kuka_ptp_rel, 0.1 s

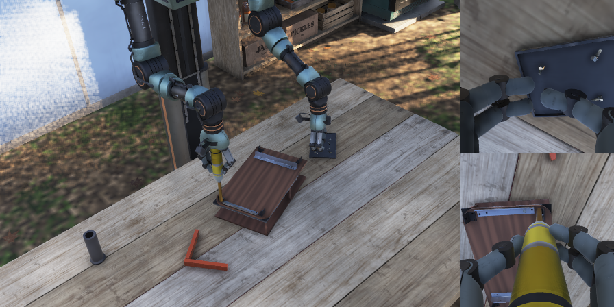R joints 9 5 92 4 -100 159, 468 -266 975, 1 0 -100, -93 -36 -1, 24, tips 0 -20 144, 12 20 146, -12 21 146. L joints 9 -3 56 3 -56 -64, 461 190 789, 16 -9 -98, -45 88 -15, 6, tips 0 12 129, 12 -11 131, -12 -11 130. Torso joints 942. Base. Camera 1488 -938 2012, -63 45 -63, 63 77 -8

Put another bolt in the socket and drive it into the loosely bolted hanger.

R: PTP_REL {A1 -0.03, A2 0.01, A3 0.43, A4 0.02, A5 -0.39, A6 0.04}
R: GRIP(8.7)
L: PTP_REL {A1 -0.06, A2 0.00, A3 0.08, A4 0.01, A5 0.00, A6 -0.01}
L: GRIP(6.5)
